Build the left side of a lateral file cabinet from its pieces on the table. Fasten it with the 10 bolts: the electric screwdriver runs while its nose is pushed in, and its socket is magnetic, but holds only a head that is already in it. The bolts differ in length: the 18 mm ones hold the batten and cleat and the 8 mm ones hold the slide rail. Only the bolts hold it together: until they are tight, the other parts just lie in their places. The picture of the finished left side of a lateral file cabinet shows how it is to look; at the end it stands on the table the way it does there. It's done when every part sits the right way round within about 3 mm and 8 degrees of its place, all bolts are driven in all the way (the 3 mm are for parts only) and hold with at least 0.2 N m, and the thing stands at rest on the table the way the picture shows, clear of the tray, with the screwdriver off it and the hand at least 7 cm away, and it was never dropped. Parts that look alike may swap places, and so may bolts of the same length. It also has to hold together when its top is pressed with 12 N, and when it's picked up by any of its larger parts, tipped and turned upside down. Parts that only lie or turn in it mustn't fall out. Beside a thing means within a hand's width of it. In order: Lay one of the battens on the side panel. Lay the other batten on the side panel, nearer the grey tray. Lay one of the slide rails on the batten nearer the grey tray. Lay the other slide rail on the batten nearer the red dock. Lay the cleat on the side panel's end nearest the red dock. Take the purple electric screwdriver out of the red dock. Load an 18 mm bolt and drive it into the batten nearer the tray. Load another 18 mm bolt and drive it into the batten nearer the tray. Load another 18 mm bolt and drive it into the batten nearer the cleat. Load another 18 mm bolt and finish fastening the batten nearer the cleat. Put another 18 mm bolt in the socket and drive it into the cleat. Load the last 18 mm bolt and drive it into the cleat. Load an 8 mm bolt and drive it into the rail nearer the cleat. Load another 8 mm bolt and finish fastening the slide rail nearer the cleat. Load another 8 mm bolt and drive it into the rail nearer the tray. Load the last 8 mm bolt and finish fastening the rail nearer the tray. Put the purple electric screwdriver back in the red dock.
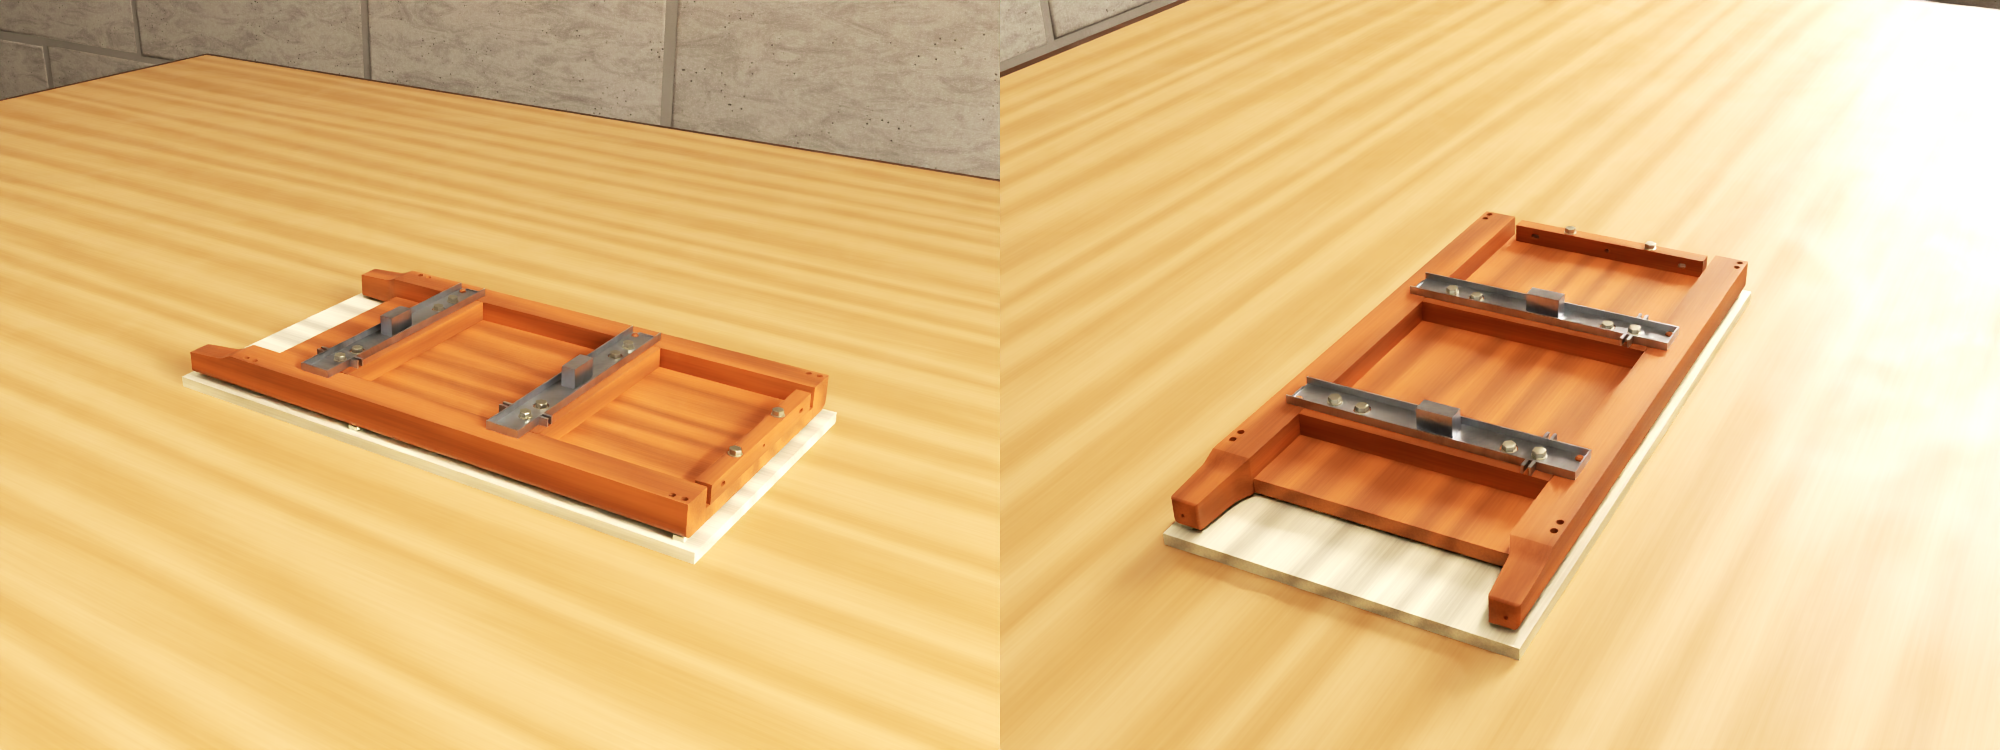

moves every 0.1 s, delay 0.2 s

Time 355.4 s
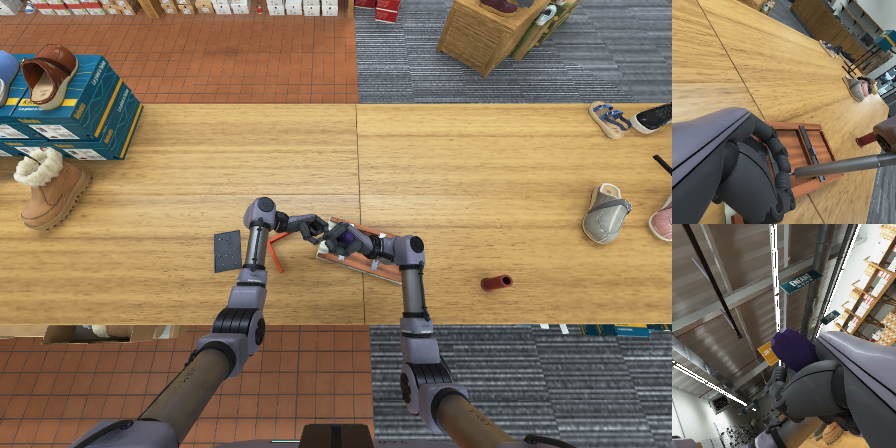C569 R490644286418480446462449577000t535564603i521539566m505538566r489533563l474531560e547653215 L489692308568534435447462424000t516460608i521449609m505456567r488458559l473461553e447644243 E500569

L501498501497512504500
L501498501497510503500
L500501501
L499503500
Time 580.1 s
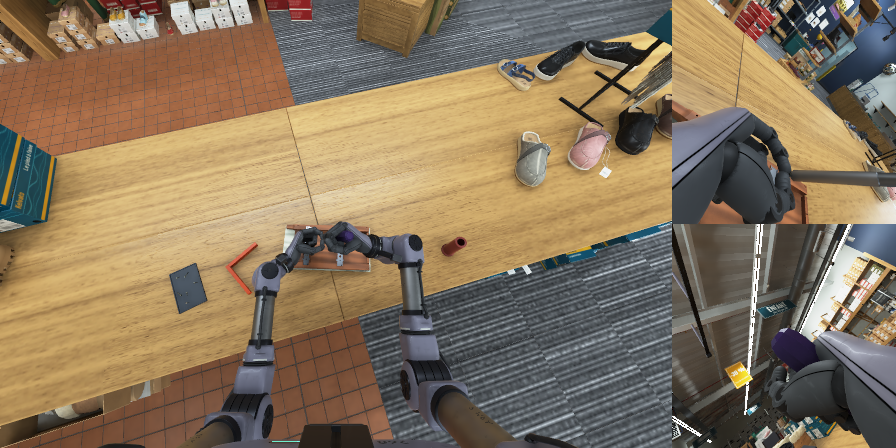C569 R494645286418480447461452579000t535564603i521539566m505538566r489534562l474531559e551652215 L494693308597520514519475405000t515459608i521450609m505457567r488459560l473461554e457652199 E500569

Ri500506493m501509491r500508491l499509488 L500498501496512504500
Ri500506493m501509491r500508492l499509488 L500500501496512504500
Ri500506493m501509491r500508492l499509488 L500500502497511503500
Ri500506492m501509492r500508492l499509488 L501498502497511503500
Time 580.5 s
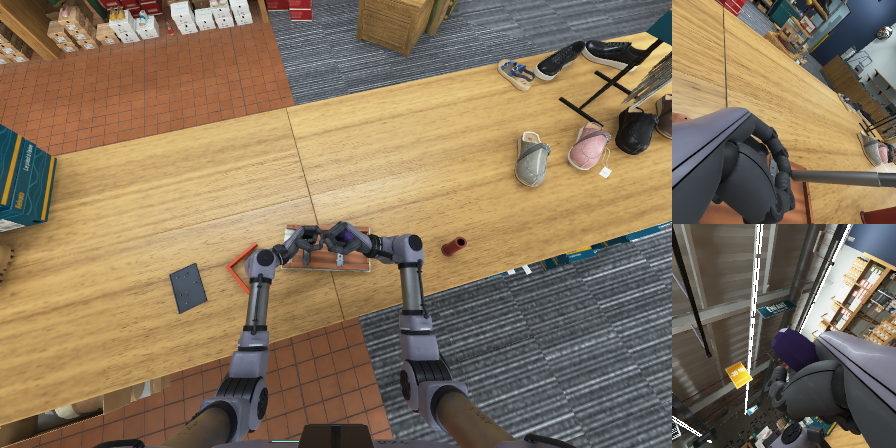C569 R494645286418480447461452579000t535564603i521539566m505538566r489534562l474531559e551652215 L494693307597525495503469405000t515459608i521450609m505457567r488459560l473461554e454653206 E500569

Ri500506492m501509492r500508491l499509488 L501498501496512503500
Ri500506493m501509491r500508491l499509488 L500500502496512503500
Ri500506493m501509491r500508491l499509488 L500500502496512504500
Ri500506493m501509491r500508492l499509488 L500498502497512504500
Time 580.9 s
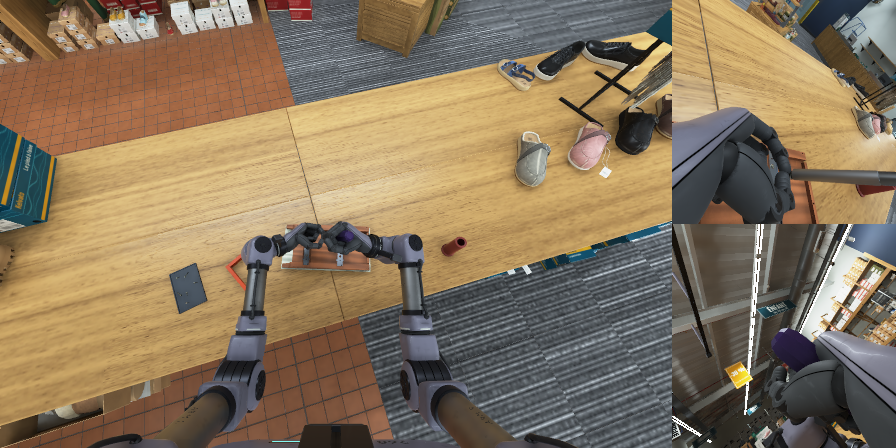C569 R494645286417481447461452578000t535564603i521539566m505538566r489534562l474531559e551652215 L494693307593529477488464407000t515459608i521450609m505457567r488459560l473461554e452652214 E500569

Ri500506493m501509492r500508492l499509488 L501498502497512503500
Ri500506493m501509492r500508492l499509488 L500500502496511503500t501497498
Ri500506493m501509491r500508491l499509488 L500501502496511504500
Ri500506493m501509491r500508491l499509488 L501499501497512504500
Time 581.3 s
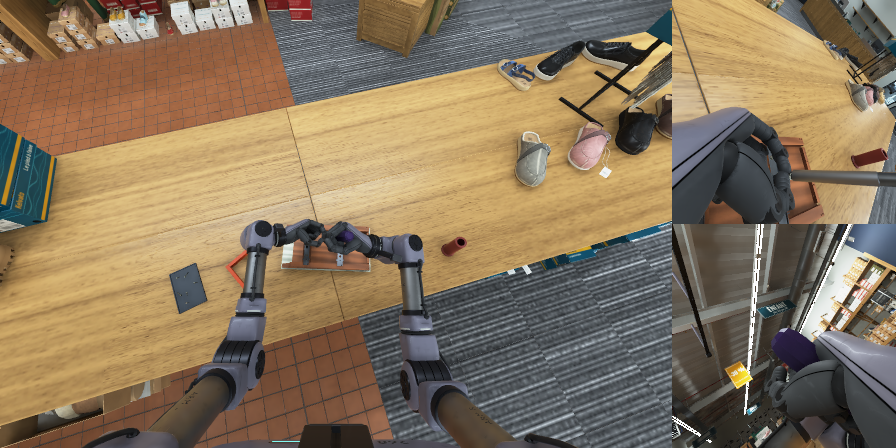C569 R494645286417481447461452578000t535564603i521539566m505538566r489534562l474531559e551652215 L494693307586531460474458413000t515459608i521450609m505457567r488459560l473461554e451650224 E500569

Ri500506493m501509491r500508491l499509488 L501498501497512504500
Ri500506493m501509491r500508492l499509488 L501500502496512504500
Ri500506493m501509491r500508492l499509488 L501500502496512503500
Ri500506493m501509492r500508492l499509488 L501498502497512503500
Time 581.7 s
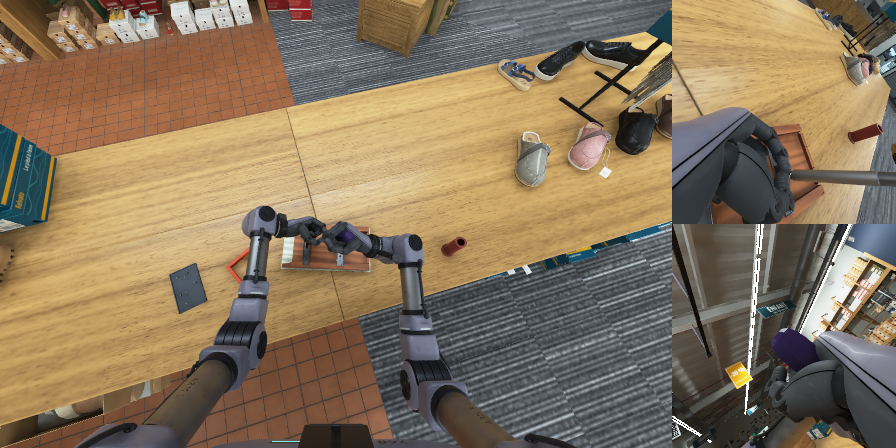C569 R494645286418480447461452578000t535564603i521539566m505538566r489534562l474531559e551652215 L493693307576533444463452421000t515459608i521450609m505457567r488459560l473461554e452647234 E500569

Ri500506493m501509492r500508492l499509489 L501499501497511504500
Ri500506493m501509492r500508492l499509489 L501501501496511504500
Ri500506493m501509491r500508491l499509488 L501501502496512504500
Ri500506493m501509491r500508491l499509488 L501498502497512504500
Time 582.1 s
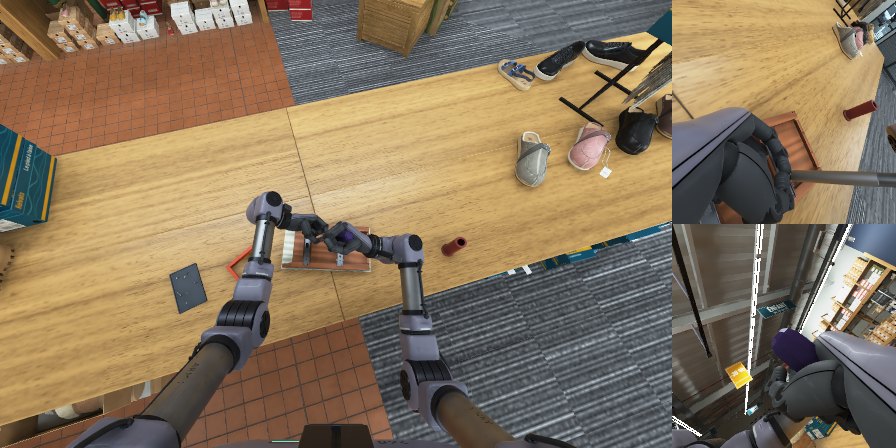C569 R494645286418480447461452578000t535564603i521539566m505538566r489534562l474531559e551652215 L493693307564533430452446431000t515459608i521450609m505457567r488459560l473461554e453642245 E500569

Ri500506493m501509491r500508491l499509488 L501498501498509503500
Ri500506493m501509491r500508491l499509488
Ri500506493m501509491r500508491l499509488 L499502500
Ri500506493m501509491r500508491l499509488 L499503500
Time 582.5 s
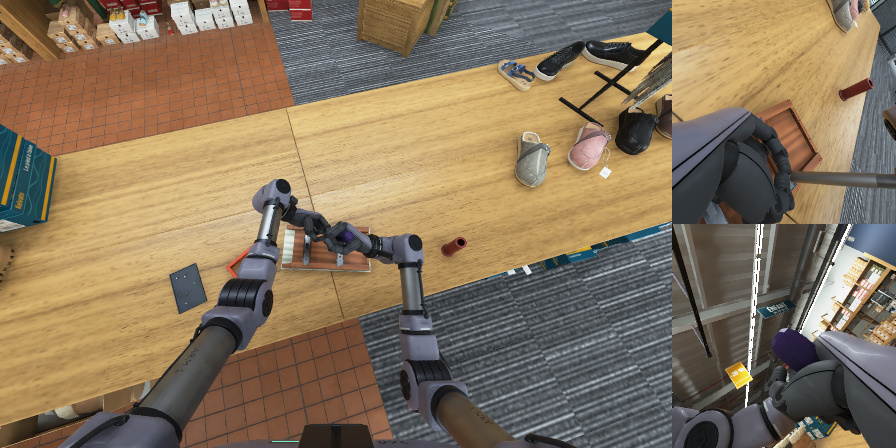C569 R494645286418480447461452578000t535564603i521539566m505538566r489534562l474531559e551652215 L493693307551532420445441441000t515459608i521450609m505457567r488459560l473461554e456635255 E500569

Ri500506493m501509491r500508491l499509488 L499502501
Ri500506493m501509491r500508491l499509488
Ri500506493m501509491r500508491l499509488
Ri500506493m501509491r500508492l499509488
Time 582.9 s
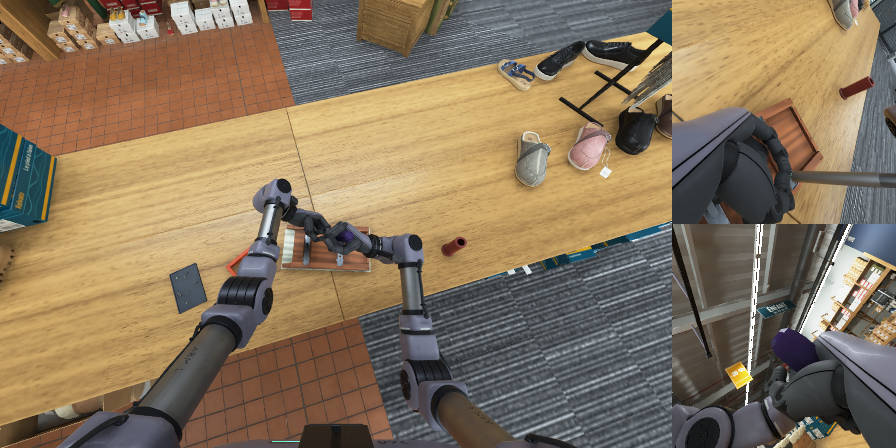C569 R494645286418480447461452578000t535564603i521539566m505538566r489534562l474531559e551652215 L493693307551532420445441441000t515460608i521450609m505457567r488459560l473461554e456634256 E500569

Ri500506493m501509491r500508492l499509488
Ri500506493m501509491r500508492l499509488
Ri500506493m501509491r500508491l499509488
Ri500506493m501509491r500508491l499509488
Ri500506493m501509491r500508491l499509488
Ri500506493m501509491r500508491l499509488
Ri500506493m501509491r500508491l499509488
Ri500506493m501509491r500508491l499509488
Ri500506493m501509491r500508491l499509488
Ri500506493m501509491r500508491l499509488
Ri500506493m501509491r500508492l499509488
Ri500506493m501509491r500508492l499509488
Ri500506493m501509491r500508491l499509488
Ri500506493m501509491r500508491l499509488
Ri500506493m501509491r500508491l499509488
Ri500506493m501509491r500508491l499509488
Ri500506493m501509491r500508491l499509488
Ri500506493m501509491r500508491l499509488
Ri500506493m501509491r500508492l499509488
Ri500506493m501509491r500508492l499509488
Ri500506493m501509491r500508492l499509488
Ri500506493m501509491r500508491l499509488
Ri500506493m501509491r500508491l499509488
Ri500506493m501509491r500508491l499509488
Ri500506493m501509491r500508491l499509488
Ri500506493m501509491r500508491l499509488
Ri500506493m501509492r500508491l499509488
Ri500506493m501509492r500508491l499509488
Ri500506493m501509491r500508491l499509488
Ri500506493m501509491r500508491l499509488
Ri500506493m501509491r500508491l499509488
Ri500506493m501509491r500508492l499509488
Ri500506493m501509491r500508492l499509488 L500501500t501497499i500502499
Ri500506493m501509491r500508491l499509488 Lt500499500i500501500
Ri500506493m501509491r500508491l499509488 Lt500501500i500499500
Ri500506493m501509491r500508491l499509488
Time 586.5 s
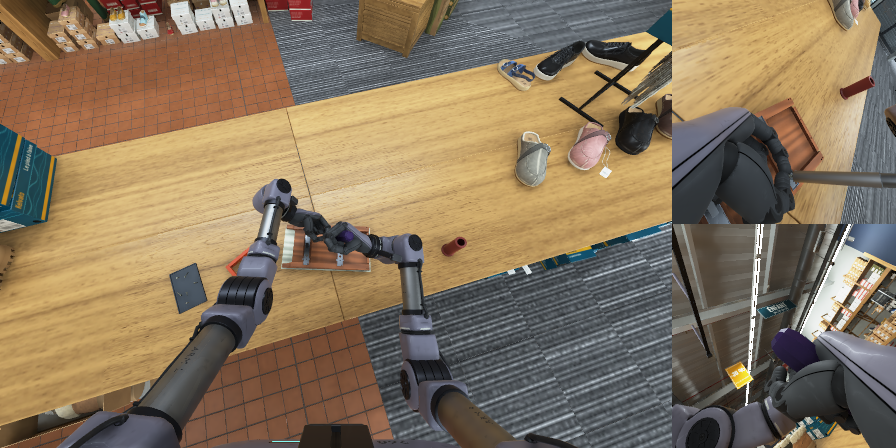C569 R494645286418480447461452578000t535564603i521539566m505538566r489534562l474531559e551652215 L493693307551532420445441441000t515460608i521450609m505457567r488459560l473461554e456634256 E500569

Ri500506493m501509491r500508491l499509488 Lt500502500i500498500
Ri500507493m501509491r500508491l499509488
Ri500507493m501509491r500508491l499509488 Lt500504500i500496500m500500501r500500501l500500501
Ri500506493m501509491r500508491l499509488 Lt501506500i501493500m500500504r500501503l500501503
Ri500506493m501509491r500508491l499509487 Li501493500m500500505r500501505l500501504
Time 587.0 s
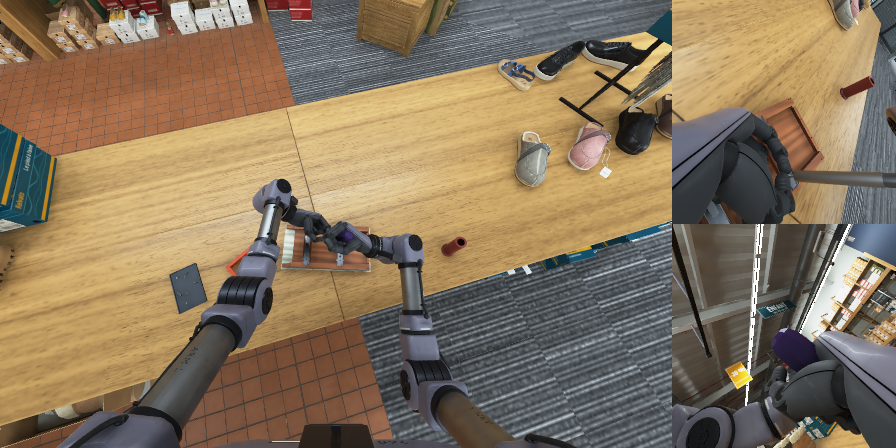C569 R494645286418480447461452578000t535564603i521539566m505538566r489534562l474531559e551652215 L493694307551532420445441441000t515461608i521448609m505457567r488459560l473461554e456634256 E500569

Ri500506493m501509491r500508492l499509487 Lt500502500m500500505l500501504
Ri500506493m501509491r500508492l499509488 Lr500500503
Ri500506493m501509491r500508492l499509488 Lm500500502
R501500499500500499500i500506493m501509491r500508491l499509488 Lr500500501l500500501
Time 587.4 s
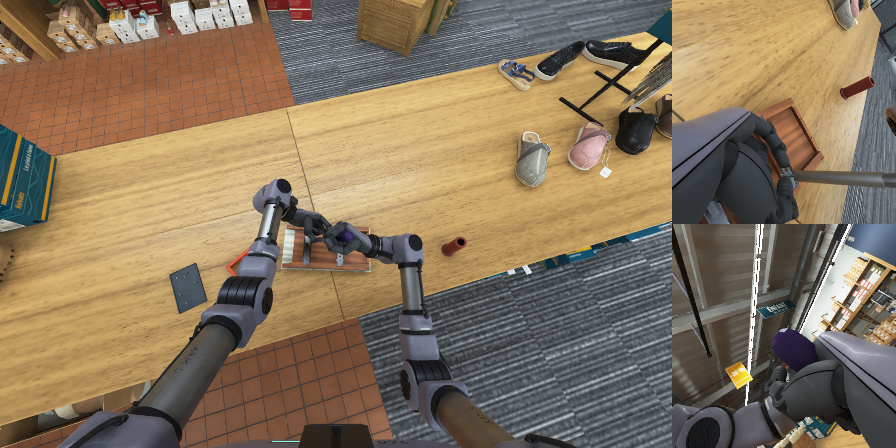C569 R494645286418480447461452578000t535564603i521539566m505538566r489534562l474531559e551652215 L493694307551532420445441441003t515467608i522441609m505457573r489460564l473463558e456634256 E500569

R504502496499500498500i500506493m501509491r500508491l499509488
R506505493497501495500i500506493m501509492r500508491l499509488
R504509497493501492500i500506493m501509492r500508492l499509488
R500513503491502489500i500506493m501509492r500508492l499509488 L500500499
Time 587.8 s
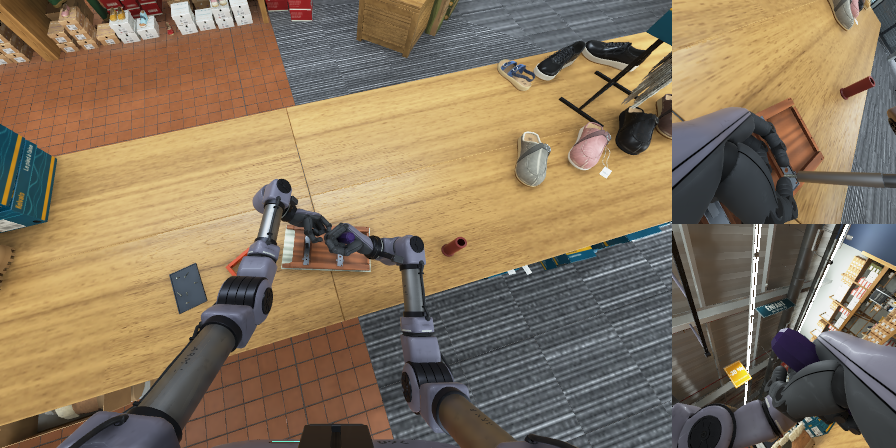C569 R495646285417481447460454579000t535564603i521539566m505538566r489534562l474531559e551652214 L493694307551533420445441441002t515466608i522440609m505457574r489460566l473463559e456634256 E500569

R496515508490502488500i500506493m501509491r500508492l499509488 L498500498500503502500
R495517509490502488500i500506493m501509491r500508491l499509488 L497501494499506505500
R495519510490502488500i500506493m501509491r500508491l499509488 L495502488499508508500
R495520509491501490500i500506493m501509491r500508491l499509488 L493503483500510510500
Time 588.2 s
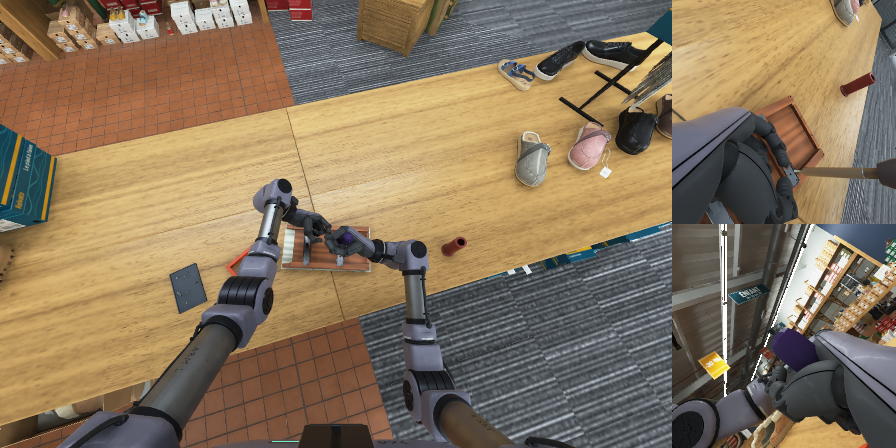C568 R492651292413487452457472586000t535564603i521539566m505538566r489534562l474531559e549652215 L490693312548533419445439443002t515466608i522440609m505457574r489460566l473463559e453633262 E500569

R496518507495501493500i500506493m501509491r500508492l499509488 L492505481500511511500
R498514505i500506493m501509491r500508492l499509488 L493504483500510510500
R499508502500500498500i500506493m501509491r500508492l499509488 L496503488500508507500
R500504501i500506493m501509491r500508491l499509488 L498502492500506505500
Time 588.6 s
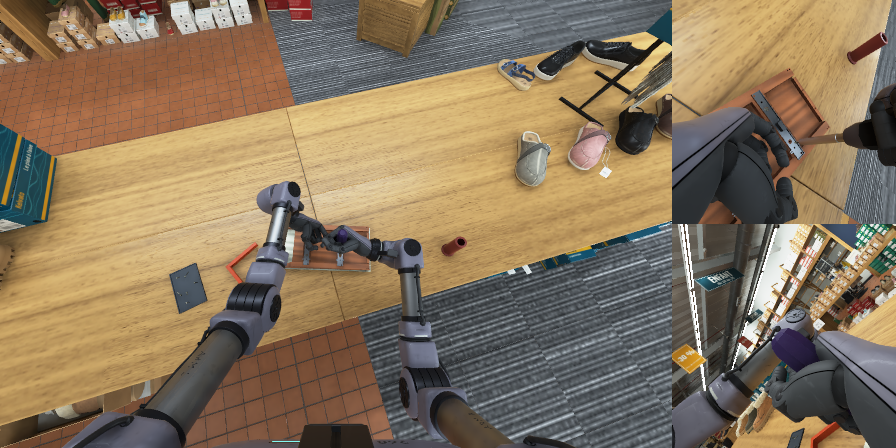C568 R490660296411492454456487589000t535564603i521539566m505538566r489534562l474531559e547651217 L486695304531539413447431450002t515466608i522440609m505457574r489460566l473463559e457635259 E500569

Ri500506493m501509491r500508491l499509488 L499501497500504503500
Ri500506493m501509491r500508491l499509488
Ri500506493m501509491r500508492l499509488
Ri500506493m501509492r500508492l499509488
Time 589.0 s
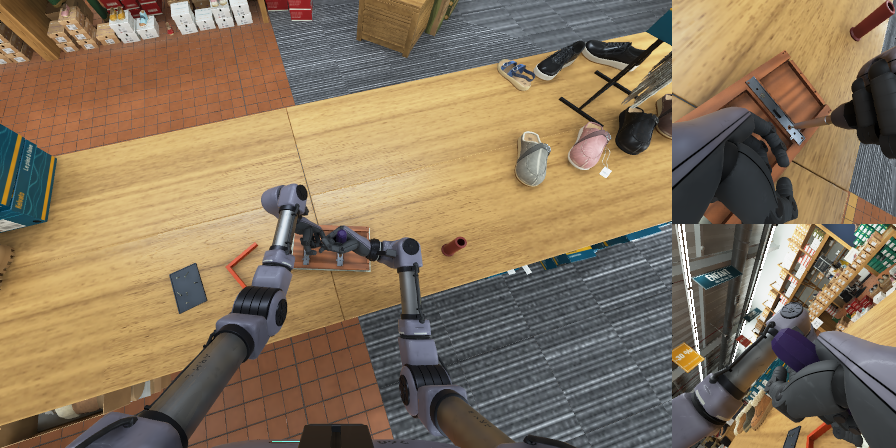C569 R493663291411492454455488589000t535564603i521539566m505538566r489534562l474531559e550652212 L487696296522541411448428454002t515466608i522440609m505457574r489460566l473463559e463636251 E500569

Ri500506493m501509492r500508492l499509488
Ri500506493m501509492r500508491l499509488
Ri500506493m501509491r500508491l499509488
Ri500506493m501509491r500508491l499509488
Ri500506493m501509491r500508492l499509488
Ri500506493m501509491r500508492l499509488
Ri500506493m501509491r500508492l499509488
Ri500506493m501509491r500508491l499509488
Ri500506493m501509491r500508491l499509488
Ri500506493m501509491r500508491l499509488
Ri500506493m501509491r500508492l499509488
Ri500506493m501509491r500508492l499509488
Ri500506493m501509491r500508492l499509488
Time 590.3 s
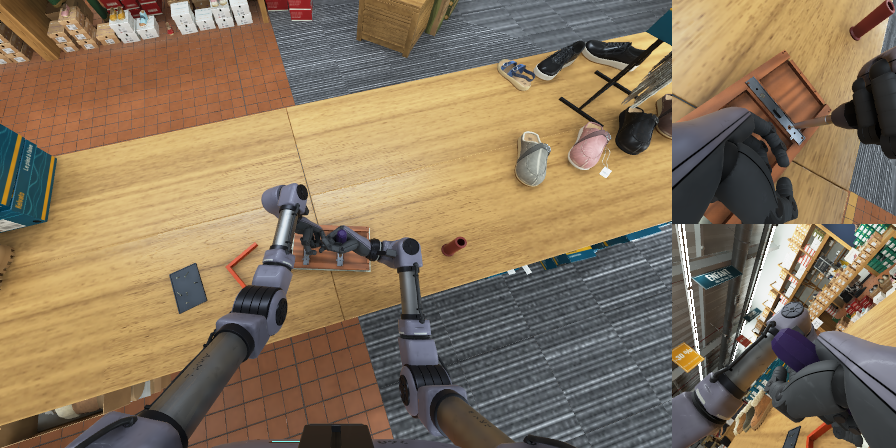C569 R493663291411493454455488589000t535564603i521539566m505538566r489534562l474531559e550652212 L487696296522541411448428454002t515466608i522440609m505457574r489460566l473463559e463636251 E500569

Ri500506493m501509491r500508491l499509488
Ri500506493m501509492r500508491l499509488
Ri500506493m501509492r500508491l499509488
Ri500506493m501509492r500508492l499509488
Ri500506493m501509491r500508492l499509488
Ri500506493m501509491r500508492l499509488
Ri500506493m501509491r500508491l499509488
Ri500506492m501509491r500508491l499509488
R499502500i500506492m501509491r500508491l499509488
R498505500i500506493m501509491r500508491l499509488
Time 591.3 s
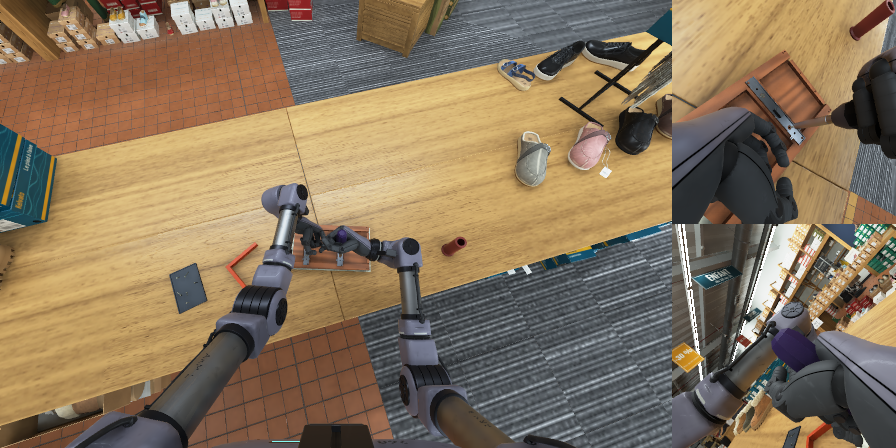C569 R493663291411493454455488589000t535564603i521539566m505538566r489534562l474531559e550652212 L487696296522541411448428454002t515466608i522440609m505457574r489460566l473463559e463636251 E500569

R499505500i500506493m501509491r500508492l499509488
Ri500506493m501509492r500508492l499509489
Ri500506493m501509492r500508492l499509489
R500502500i500506493m501509492r500508492l499509488
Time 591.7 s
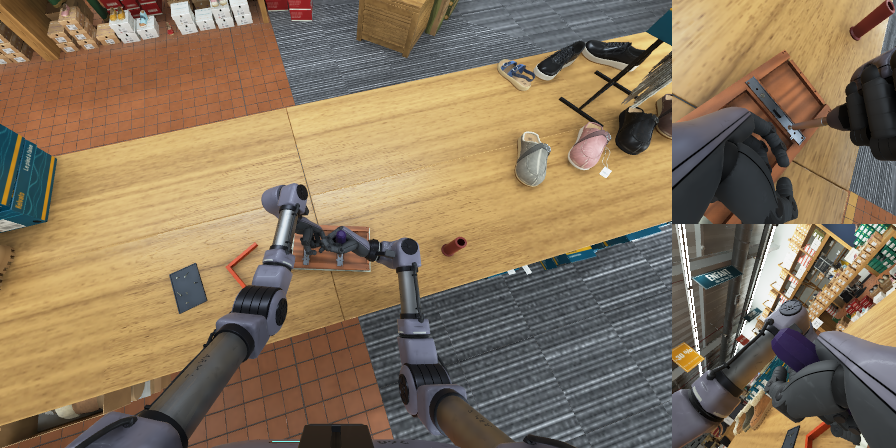C569 R492664291411493454455487589000t535564603i521539566m505538566r489534562l474531559e550652213 L487696296522541411448428454002t515466608i522440609m505457574r489460566l473463559e464636251 E500569

Ri500506493m501509491r500508491l499509488
Ri500506493m501509491r500508491l499509488
Ri500506493m501509491r500508491l499509488
Ri500506493m501509491r500508491l499509488
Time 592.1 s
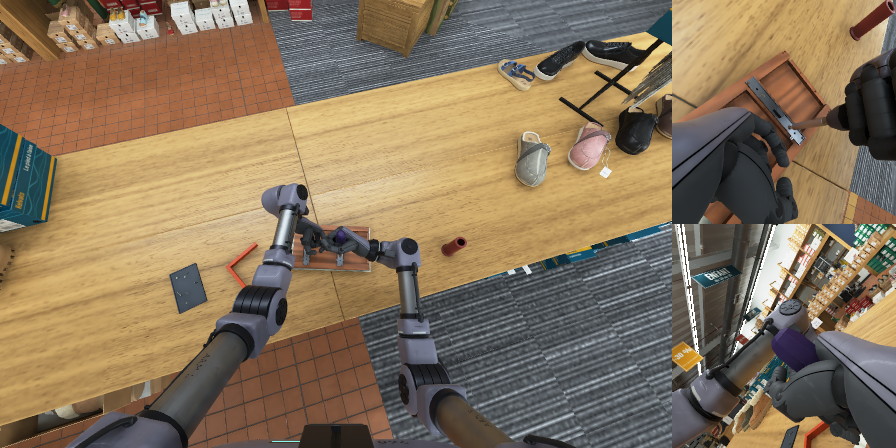C569 R492664291411493454455488589000t535564603i521539566m505538566r489534562l474531559e550652213 L487696296522541411448428454002t515466608i522440609m505457574r489460566l473463559e463636251 E500569

Ri500506493m501509491r500508491l499509488
R501500500i500506493m501509491r500508491l499509488
R501498500i500506493m501509491r500508491l499509488
R501497500i500506493m501509491r500508491l499509488
R500495500i500506493m501509491r500508491l499509488
R500496500i500506493m501509491r500508491l499509488
Ri500506493m501509491r500508491l499509488
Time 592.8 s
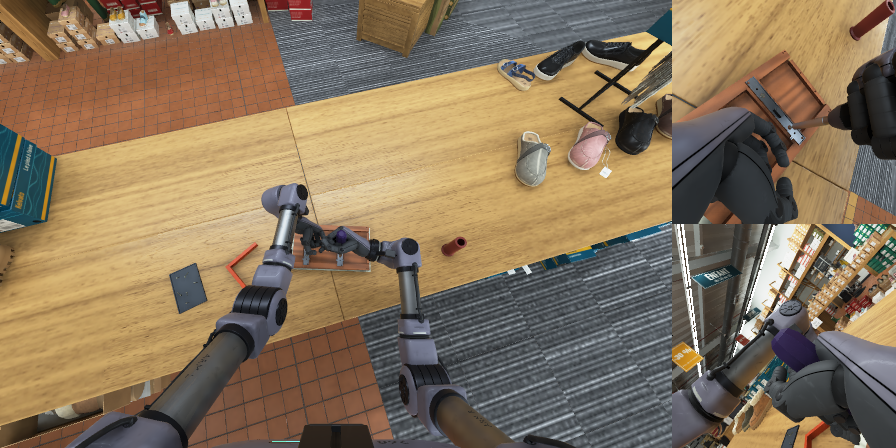C568 R490663296411493454455488589000t535564603i521539566m505538566r489534562l474531559e547651218 L485695301521541411448428454002t515466608i522440609m505457574r489460566l473463559e461635257 E500569

Ri500506493m501509491r500508492l499509488
Ri500506493m501509491r500508492l499509488
Ri500506493m501509491r500508491l499509488
Ri500506493m501509491r500508491l499509488
Ri500506493m501509491r500508491l499509488
Ri500506493m501509491r500508491l499509488
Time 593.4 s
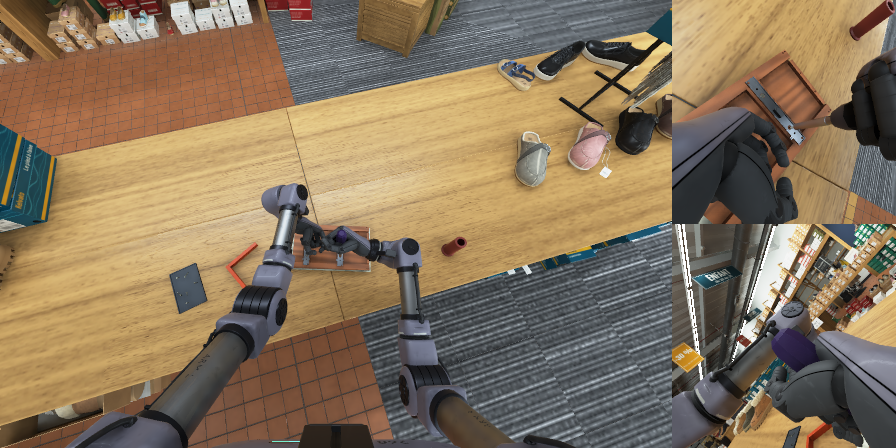C569 R492663291411493454455488589000t535564603i521539566m505538566r489534562l474531559e550652212 L487696296522541411448428454002t515466608i522440609m505457574r489460566l473463559e463636251 E500569

Ri500506493m501509491r500508491l499509488
Ri500506493m501509491r500508491l499509488
Ri500506493m501509491r500508492l499509488
Ri500506493m501509491r500508492l499509488
Ri500506493m501509491r500508491l499509488
Ri500506493m501509491r500508491l499509488
Ri500506493m501509491r500508491l499509488
Ri500506493m501509491r500508491l499509488
Ri500506493m501509491r500508491l499509488
Ri500506493m501509491r500508491l499509488
Ri500506493m501509491r500508492l499509488
Ri500506493m501509491r500508492l499509488
Ri500506493m501509491r500508491l499509488
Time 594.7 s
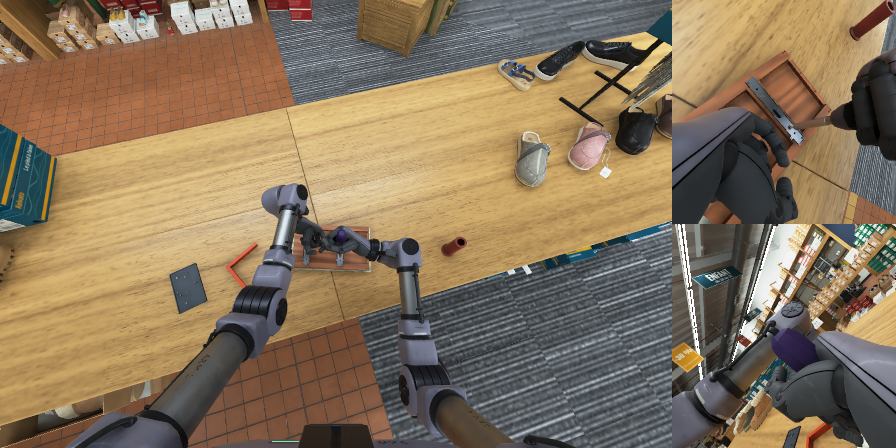C569 R492663291411493454455488589000t535564603i521539566m505538566r489534562l474531559e550652212 L487696296522541411448428454002t515466608i522440609m505457574r489460566l473463559e463636251 E500569

Ri500506493m501509491r500508491l499509488
Ri500506493m501509491r500508491l499509488
Ri500506493m501509492r500508491l499509488
R500503500i500506493m501509492r500508491l499509488
R500506500i500506493m501509491r500508491l499509488
R500505501i500506493m501509491r500508491l499509488
Ri500506493m501509491r500508491l499509488
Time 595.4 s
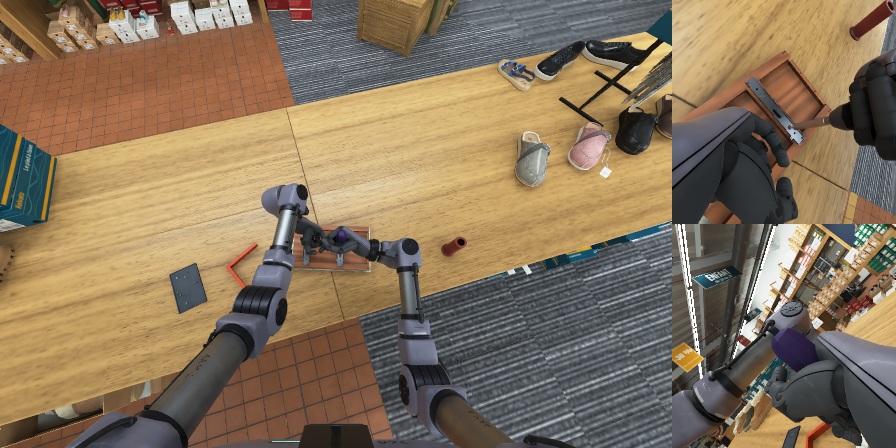C569 R492664291411493454455488589000t535564603i521539566m505538566r489534562l474531559e550652212 L487696296522541411448428454002t515466608i522440609m505457574r489460566l473463559e463636251 E500569

R499500500i500506493m501509491r500508492l499509488
Ri500506493m501509491r500508492l499509488
Ri500506493m501509491r500508491l499509488
Ri500506493m501509491r500508491l499509488
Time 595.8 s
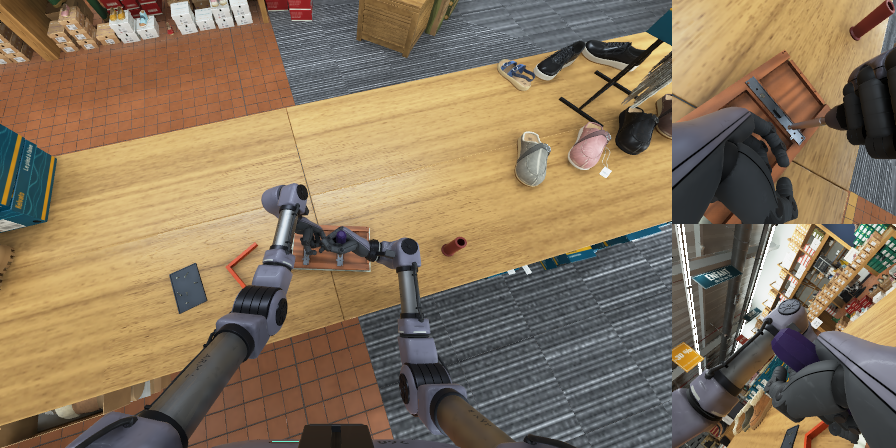C569 R492665291411493454455488589000t535564603i521539566m505538566r489534562l474531559e550652213 L487696296522541411448428454002t515466608i522440609m505457574r489460566l473463559e463636251 E500569

Ri500506493m501509491r500508491l499509488
Ri500506493m501509491r500508491l499509488
Ri500506493m501509491r500508491l499509488
R500501500i500506493m501509491r500508491l499509488
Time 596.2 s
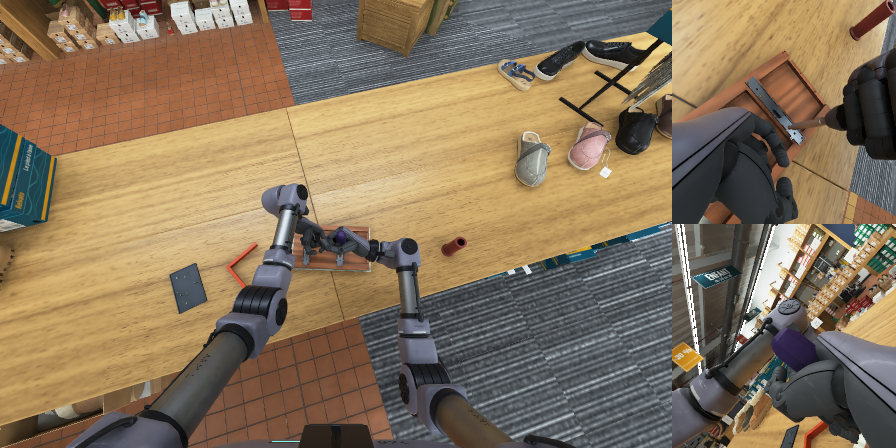C569 R492665291411493454455488589000t535564603i521539566m505538566r489534562l474531559e550652213 L487696296522541411448428454002t515466608i522440609m505457574r489460566l473463559e463636251 E500569

R500503500i500506493m501509491r500508491l499509488
R500503500i500506493m501509491r500508492l499509488
R500503500i500506493m501509491r500508492l499509488
R500503500i500506493m501509491r500508491l499509488
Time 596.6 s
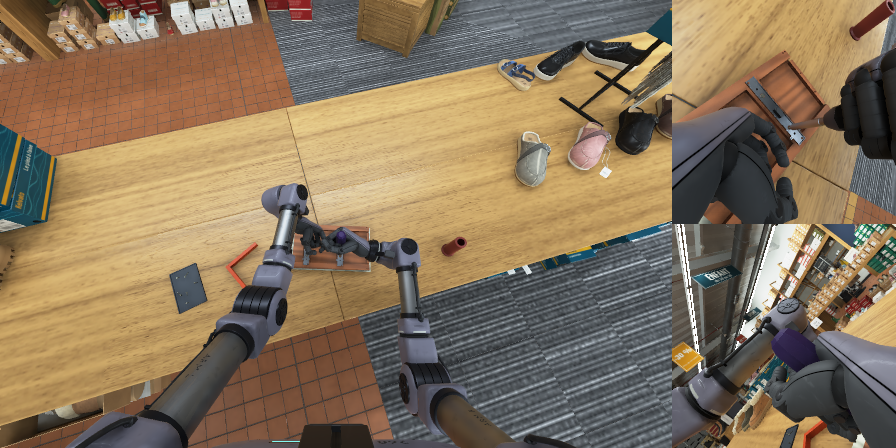C569 R492666291411493454455488589000t535564603i521539566m505538566r489534562l474531559e550652213 L487696296522541411448428454002t515466608i522440609m505457574r489460566l473463559e463636251 E500569

R500503500i500506493m501509491r500508491l499509488
R500503500i500507493m501509491r500508491l499509487
R500504500i500507493m501509491r500508491l499509487
R500505500i500506493m501509491r500508491l499509488
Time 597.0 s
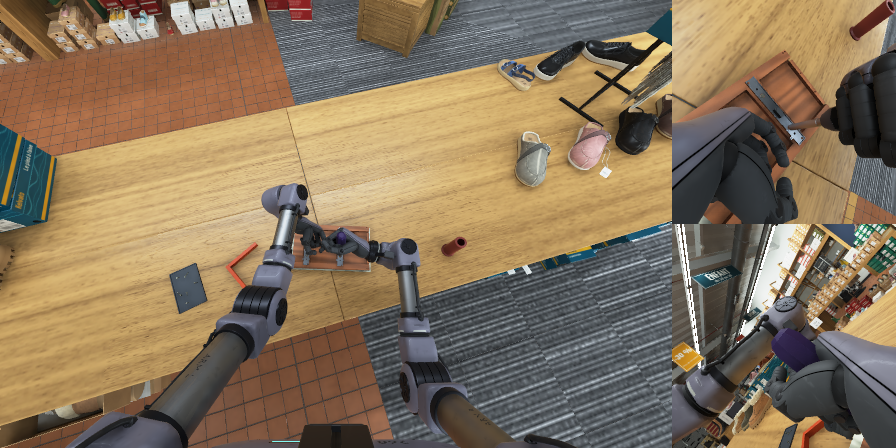C569 R492667291411493454455487589000t535564603i521539566m505538566r489534562l474531559e550652214 L487696296522541411448428454002t515466608i522440609m505457574r489460566l473463559e463636251 E500569

R500504500i500506493m501509491r500508492l499509488
Ri500506493m501509491r500508492l499509488
R500504500i500506493m501509491r500508492l499509488
Ri500506493m501509492r500508491l499509488
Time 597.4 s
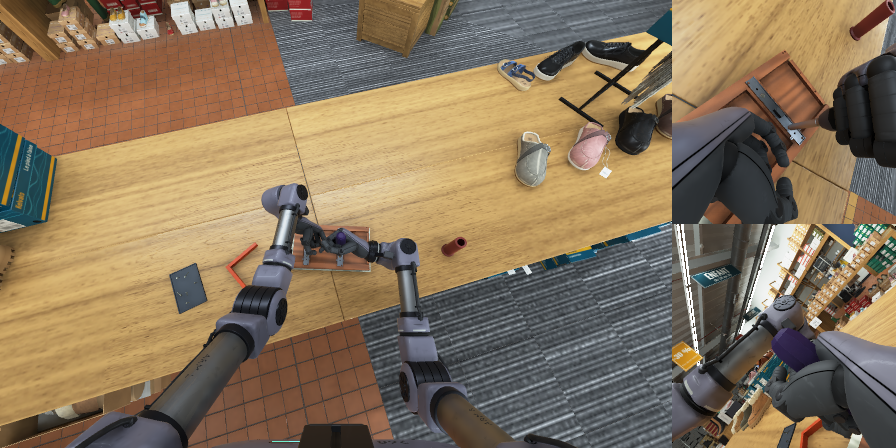C569 R492668291411493454455488589000t535564603i521539566m505538566r489534562l474531559e550652214 L487696296522541411448428454002t515466608i522440609m505457574r489460566l473463559e463636251 E500569

Ri500506493m501509492r500508491l499509488
R501504499i500506493m501509491r500508491l499509488
Ri500506493m501509491r500508491l499509488
Ri500506493m501509491r500508492l499509488
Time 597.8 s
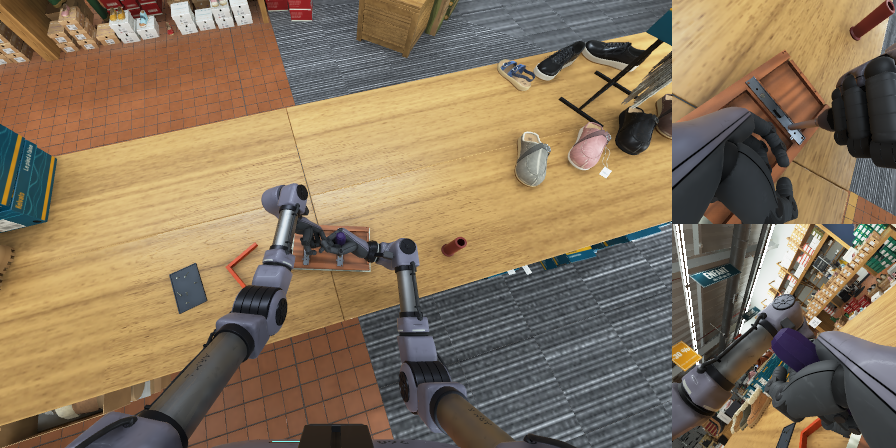C569 R492668291411494454455488589000t535564603i521539566m505538566r489534562l474531559e550652214 L487696296522541411448428454002t515466608i522440609m505457574r489460566l473463559e463636251 E500569

Ri500506493m501509491r500508492l499509488
R501504500i500506493m501509491r500508492l499509488
Ri500506493m501509492r500508491l499509488
Ri500506493m501509492r500508491l499509488
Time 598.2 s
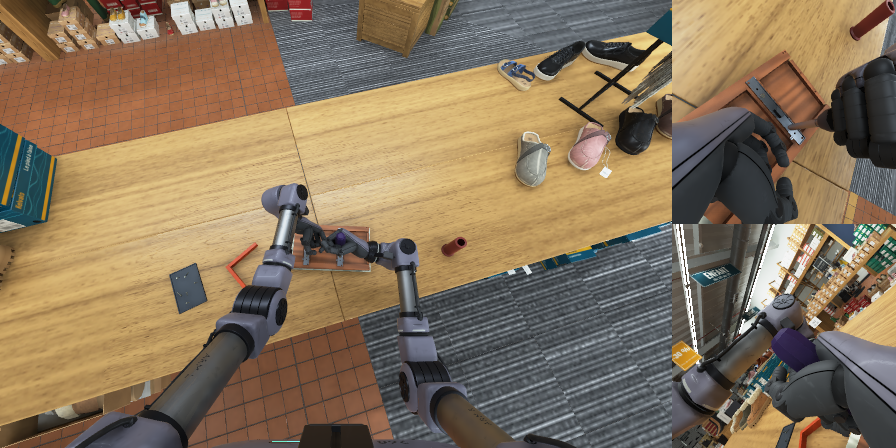C569 R492668291411494454455488589000t535564603i521539566m505538566r489534562l474531559e550652214 L487696296522541411448428454002t515466608i522440609m505457574r489460566l473463559e463636251 E500569

R501504499500500501500i500506493m501509492r500508491l499509488
Ri500506493m501509491r500508491l499509488
Ri500506493m501509491r500508492l499509488
R501504500i500506493m501509491r500508492l499509488
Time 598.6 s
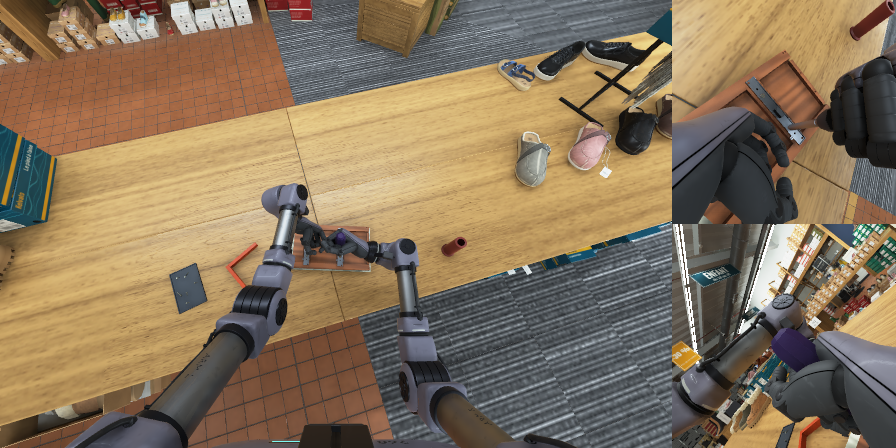C569 R492668291411494455455488589000t535564603i521539566m505538566r489534562l474531559e550652214 L487696296522541411448428454002t515466608i522440609m505457574r489460566l473463559e463636251 E500569

Ri500506493m501509491r500508492l499509488
Ri500506493m501509491r500508491l499509488
R501504499i500506493m501509491r500508491l499509488
Ri500506493m501509491r500508491l499509488
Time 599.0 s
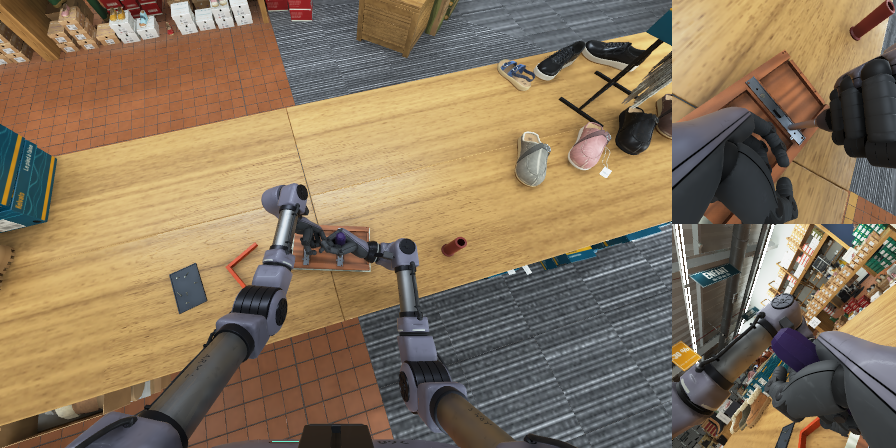C569 R492669291411494455455488589000t535564603i521539566m505538566r489534562l474531559e550652214 L487696296522541411448428454002t515466608i522440609m505457574r489460566l473463559e463636251 E500569

Ri500506493m501509492r500508491l499509488
R502504500i500506493m501509492r500508492l499509488
Ri500506493m501509492r500508492l499509488
R501504499i500506493m501509491r500508492l499509488
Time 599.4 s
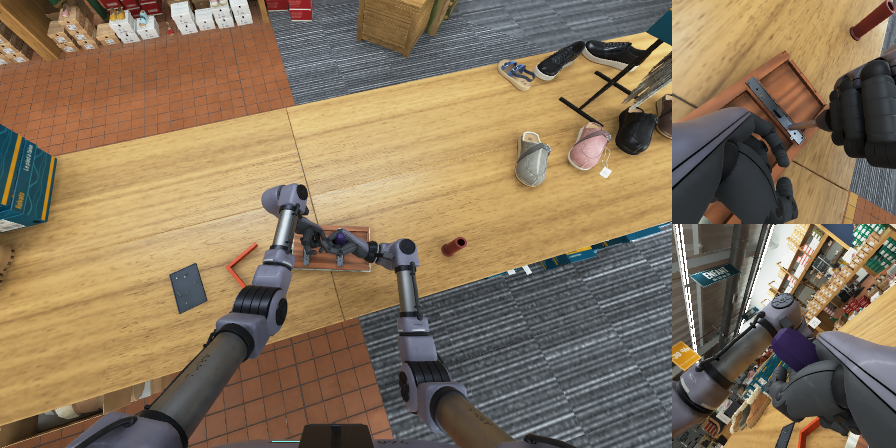C569 R492669291411494455456488589000t535564603i521539566m505538566r489534562l474531559e550652214 L487696296522541411448428454002t515466608i522440609m505457574r489460566l473463559e464636251 E500569

Ri500506493m501509491r500508491l499509488
Ri500506493m501509491r500508491l499509488
R501504500i500506493m501509491r500508491l499509488
R501505500i500506493m501509491r500508492l499509488
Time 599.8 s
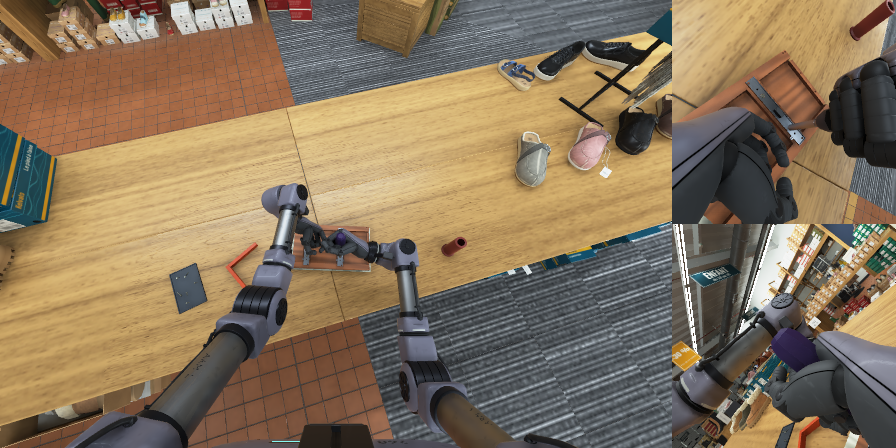C569 R492669291411494455456488589000t535564603i521539566m505538566r489534562l474531559e550652214 L487696296522541411448428454002t515466608i522440609m505457574r489460566l473463559e463636251 E500569

Ri500506493m501509492r500508492l499509488
R501504499i500506493m501509492r500508492l499509488
Ri500506493m501509492r500508491l499509488
Ri500506493m501509491r500508491l499509488
